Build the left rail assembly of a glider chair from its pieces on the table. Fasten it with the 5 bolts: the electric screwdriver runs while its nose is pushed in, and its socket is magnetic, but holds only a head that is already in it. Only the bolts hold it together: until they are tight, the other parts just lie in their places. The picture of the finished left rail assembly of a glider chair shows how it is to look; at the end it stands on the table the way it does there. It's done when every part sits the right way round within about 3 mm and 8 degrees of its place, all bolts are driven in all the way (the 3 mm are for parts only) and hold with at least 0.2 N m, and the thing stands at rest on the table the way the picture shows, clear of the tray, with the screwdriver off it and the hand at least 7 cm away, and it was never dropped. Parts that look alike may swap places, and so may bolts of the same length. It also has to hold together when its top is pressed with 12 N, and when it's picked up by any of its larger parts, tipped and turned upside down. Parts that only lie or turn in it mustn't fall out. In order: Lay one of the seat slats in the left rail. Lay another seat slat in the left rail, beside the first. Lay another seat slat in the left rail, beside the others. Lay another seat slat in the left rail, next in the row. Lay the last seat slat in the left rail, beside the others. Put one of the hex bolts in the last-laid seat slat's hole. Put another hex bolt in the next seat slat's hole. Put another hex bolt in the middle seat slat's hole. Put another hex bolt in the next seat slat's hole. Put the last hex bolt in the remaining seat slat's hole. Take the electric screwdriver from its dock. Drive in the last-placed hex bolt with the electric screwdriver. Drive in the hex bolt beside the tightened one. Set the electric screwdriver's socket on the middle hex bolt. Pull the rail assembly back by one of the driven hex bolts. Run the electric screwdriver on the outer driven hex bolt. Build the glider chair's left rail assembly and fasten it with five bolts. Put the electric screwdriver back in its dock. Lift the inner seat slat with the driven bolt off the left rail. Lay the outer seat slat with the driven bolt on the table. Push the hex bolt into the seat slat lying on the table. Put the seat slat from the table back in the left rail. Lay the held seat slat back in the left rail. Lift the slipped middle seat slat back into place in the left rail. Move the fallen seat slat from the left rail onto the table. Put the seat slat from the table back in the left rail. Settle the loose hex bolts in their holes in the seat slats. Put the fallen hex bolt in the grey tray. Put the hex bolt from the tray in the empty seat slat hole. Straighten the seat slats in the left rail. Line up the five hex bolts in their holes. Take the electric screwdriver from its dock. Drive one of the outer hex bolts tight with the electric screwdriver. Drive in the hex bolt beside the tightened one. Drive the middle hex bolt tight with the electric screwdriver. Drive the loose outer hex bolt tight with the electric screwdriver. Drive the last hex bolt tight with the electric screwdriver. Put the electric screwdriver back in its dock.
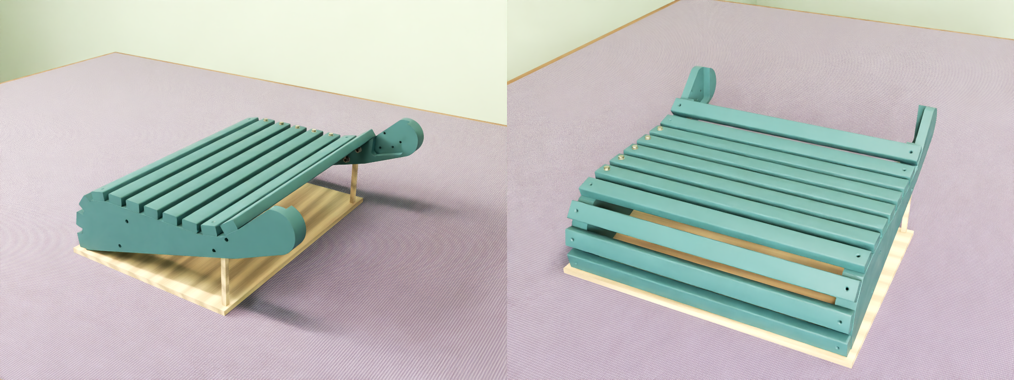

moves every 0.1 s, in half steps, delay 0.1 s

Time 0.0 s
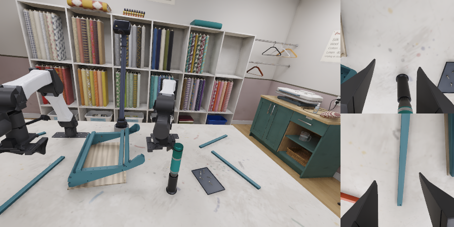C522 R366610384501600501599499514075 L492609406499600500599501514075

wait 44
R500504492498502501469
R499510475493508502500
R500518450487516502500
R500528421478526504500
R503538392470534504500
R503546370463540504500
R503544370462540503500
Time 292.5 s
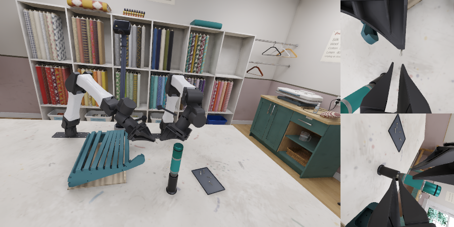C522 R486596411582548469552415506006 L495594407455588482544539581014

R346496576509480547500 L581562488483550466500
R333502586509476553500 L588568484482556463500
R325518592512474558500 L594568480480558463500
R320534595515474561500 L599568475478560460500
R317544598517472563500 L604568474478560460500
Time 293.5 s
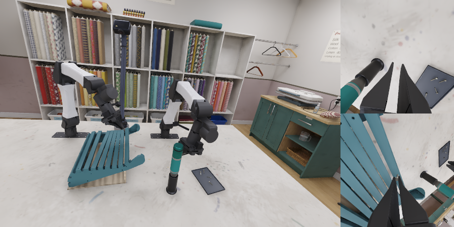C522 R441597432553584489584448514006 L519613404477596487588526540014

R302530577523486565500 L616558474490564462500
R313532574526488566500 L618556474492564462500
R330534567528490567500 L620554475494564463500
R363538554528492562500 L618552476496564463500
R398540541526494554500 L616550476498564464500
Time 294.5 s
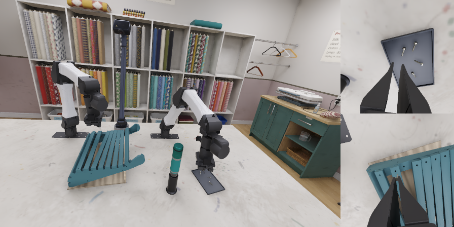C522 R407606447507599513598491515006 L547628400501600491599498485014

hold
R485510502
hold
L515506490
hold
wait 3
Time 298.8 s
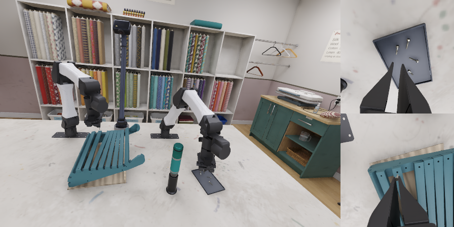C522 R406606447507599514598491519006 L549628400503600491598495480014

hold
R501498502
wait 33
R501500502
R502506501504500501500
R501514498505500506500
R501518498506500508500
R501522498507500510500
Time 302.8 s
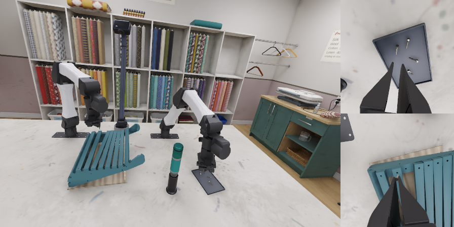C522 R406606447507599515597490521006 L549628399503600491598495480014

R501524498507500510500
R501522498507500510500
R501520498506500508500
R501520496506500508500
hold
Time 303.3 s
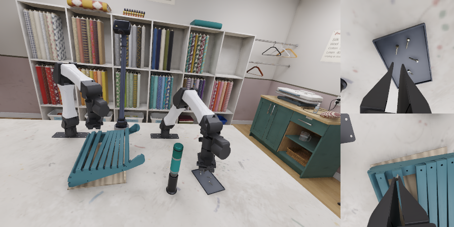C522 R406609447502598518598494521006 L549628399503600491598495480014

hold
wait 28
R501504498
R497500497496494499500
R495496496492488498500
R493496496490484497500
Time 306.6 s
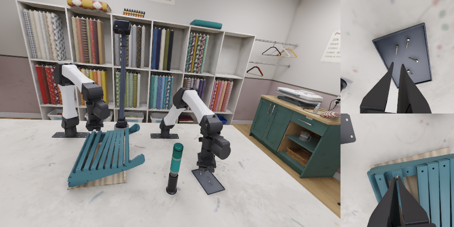C522 R406610447500598520598496521006 L549628399503599491598495480014

R491496495488482499500
R489496495488480499500
R491494495488480499500
hold
hold
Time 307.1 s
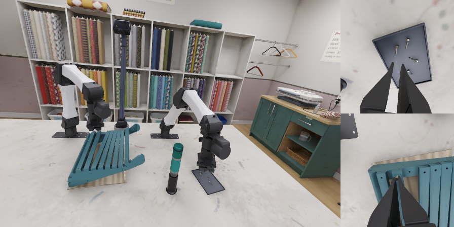C522 R406611447499599517596497528006 L549628399503599491598495480014

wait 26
R497496497
R499502498498496499500
R499508498501496502500
hold
hold
hold
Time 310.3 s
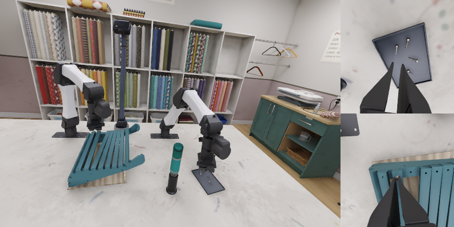C522 R405611447498599516595497531006 L549628399503599491598495480014

hold
hold
hold
hold
hold
R501508498501498502500
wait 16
R501508498501498502500
R501510498503500503500
R501514498505500506500
R501516498504500507500
R501518498504500507500
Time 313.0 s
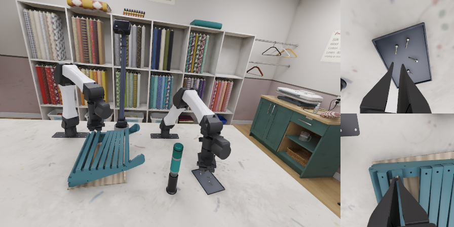C522 R405611447497599517595497530006 L549628399504599490598495480014

hold
hold
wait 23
R501510498503500503514
R501508498501500502506
R501502498500500500500
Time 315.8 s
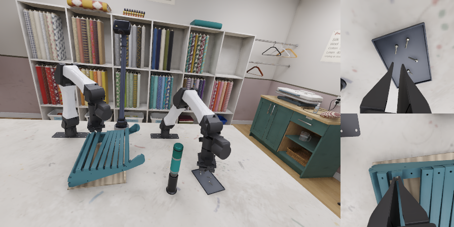C522 R405612447496598518595499530015 L549628399504599490598495480014

R501496498499500498500
hold
R502488499495500494500
R502478499493500490500
R500460500487500480500
R499442502479500471500
R498438501480500469500
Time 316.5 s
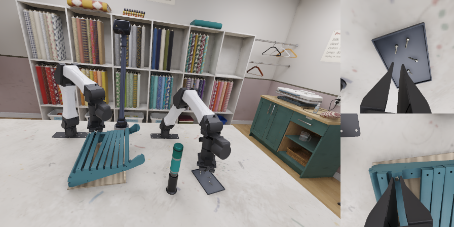C522 R405612447496598518595498530012 L549628399504599490598495480014

R497452503
hold
hold
hold
hold
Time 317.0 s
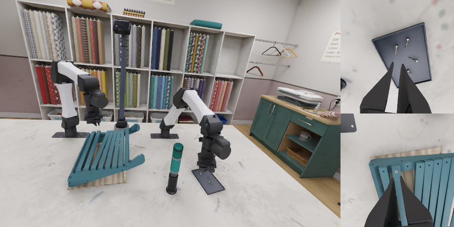C522 R405604447509599509594488531012 L549628399504599490598495480014

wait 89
L509510497502498499500
L507514498504494499500
L506520502506486502500
L503530505510480503500
L500538508513476504500
L499544512515478505500
L500544515515482505500
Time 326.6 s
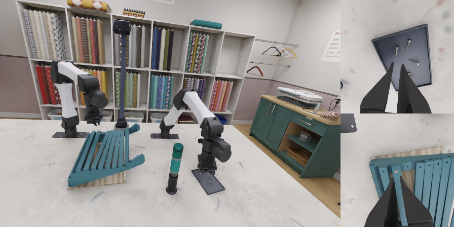C522 R405604447509599509594488531012 L549631399503600493599496485014

L500542515515486505500
L502536513513490504500
L503530509
L504524507508494502500
L505518504
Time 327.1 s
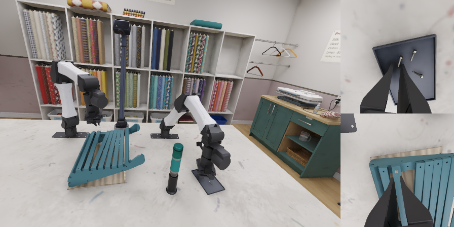C522 R405604447509599509594488531012 L548636401500600499599500490014

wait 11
L503516503506498502500
L499518502506500502486
hold
hold
hold
hold
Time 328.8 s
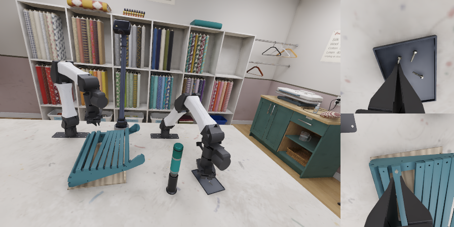C522 R405604447509599509594488531012 L548636401500600500600500490001

hold
hold
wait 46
R504498499497502497504 L502508501502500501500
R518496489493504494500 L504482495498500499500
R537496480488510490500 L500452492494498498500
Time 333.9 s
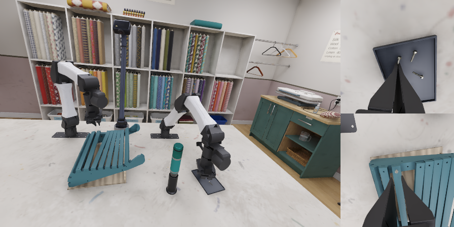C522 R405604447509599509594488531016 L548636401500600500600500490001

R560498466482520484500 L488428490492496500500
R584500454477528479500 L471410493493492504500
R604498445473534471500 L442404512497482512500
R618492439471540464500 L410402530499470518500
R627486435472542460500 L379402542503462526500
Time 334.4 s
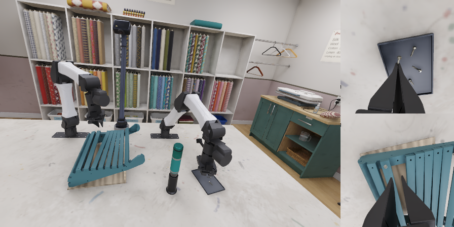C522 R412604444516599501596484524016 L546630401498600499600501493001

R632476435473544457500 L357404547505454533500
R634466435474546453500 L340414555510448538500
R634458435477546451500 L332424561515444542500
R631450438479546450500 L328428562518442545500
R628444442482546449500 L326428559521442544500
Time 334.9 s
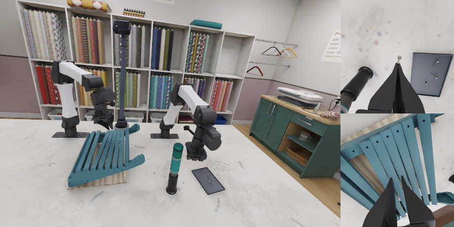C522 R428602436533593485594467507016 L526616407484599498598516513001

R625438445485544445500 L327428557522444544500
R621434450487544444500 L325430555524444545500
R616428453489542445500 L328432554527446543500
R609428457491538445500 L331436550531446544500
R594434463493532452500 L333440543531448544500
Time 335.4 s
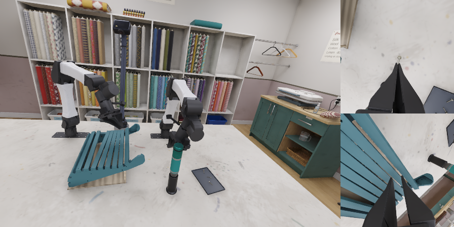C522 R444595430550581470583446491016 L500607415464593502586532539001

R576444468495526461500 L336446533531450544500
L339450530533450543500
R541470483 L341454524535452544500
L347462516538454542500
L359466511536458540500
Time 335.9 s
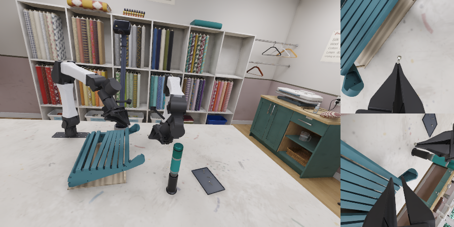C522 R453588427559572463572433483016 L476601422445583508568539562001

L382472505532464534500
L408476500525470528500
L438478496
L462480495
hold
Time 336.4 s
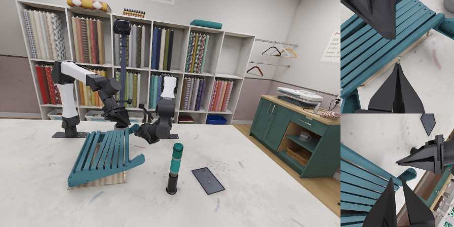C522 R453588427559572463571432482016 L459599424433573512552536578001

hold
hold
L491488503
hold
hold
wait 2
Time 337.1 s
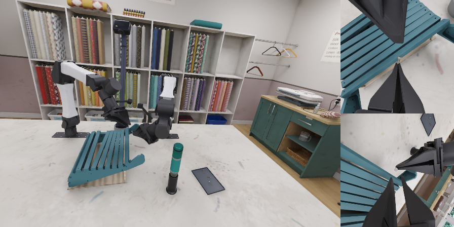C522 R453588427559572463571432482016 L458598423431572510549536580001

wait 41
R515492492
R512510493501502498500
R510528493504502499500
R517542486506502500500
R520554481
R522560481
R522556481
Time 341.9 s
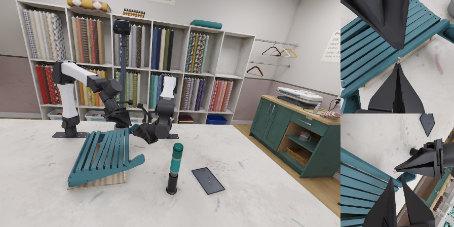C522 R455590426559571463571432482016 L458598423431571510549536580001

R520542483
R517528486
hold
hold
hold
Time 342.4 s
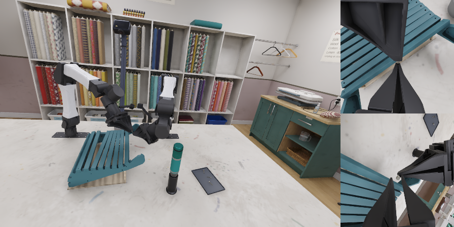C522 R457595424559572463571432481016 L458598423431572510549536580001

hold
hold
R503520497504500501484
hold
R503520497
hold
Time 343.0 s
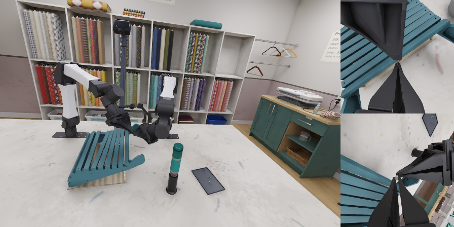C522 R457594423559572463571432481006 L458598423431572510549536580001

hold
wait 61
L494488507499500504515
L492490506499500504513
L495488503
L501484498497500503500
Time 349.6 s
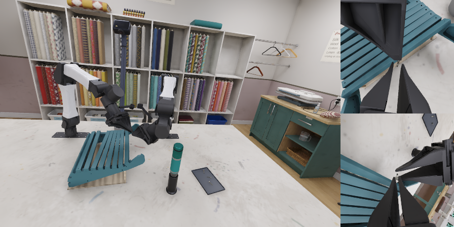C522 R457594423559572463571432481006 L458598422431572510549536580014

L510480495
L524478490498500499500
R500512500 L541478487497502495500
R493494504502496501500 L564478481495504490500
R482482511503492505500 L585492479491508483500
R462482524505488512500 L607514484485516475500
R441486539510482522500 L623534486480524467500
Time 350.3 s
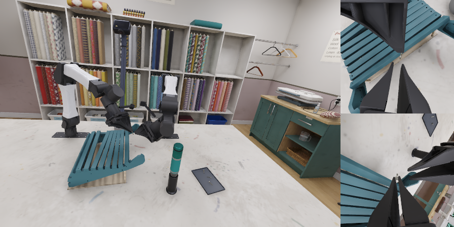C522 R457594423560572463571432481006 L463595420432573507548538579014

R418488551514476529500 L636548490476532462500
R402488563519472535500 L649558490473540459500
R392492570522470538500 L658566486469546456500
R384500576527468543500 L665570484469550456500
R378506581531466544500 L669572485471552456500
